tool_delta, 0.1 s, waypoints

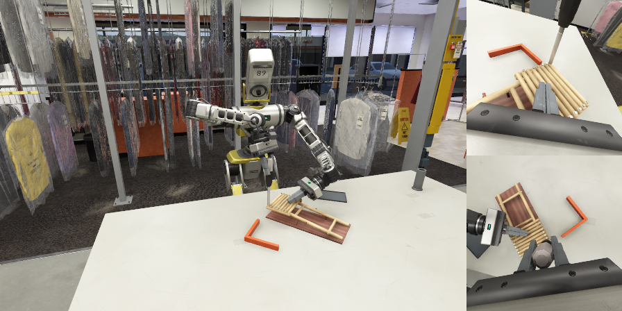R 143 408 950, 25 92 -31, -78 0 -63, 28. L 234 554 969, -86 46 -22, -24 1 97, 0. Base. Camera 630, -1 34 94, 100 2 0

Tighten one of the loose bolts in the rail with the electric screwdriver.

R499500504500498500473 L495501502499500500505 B500500500
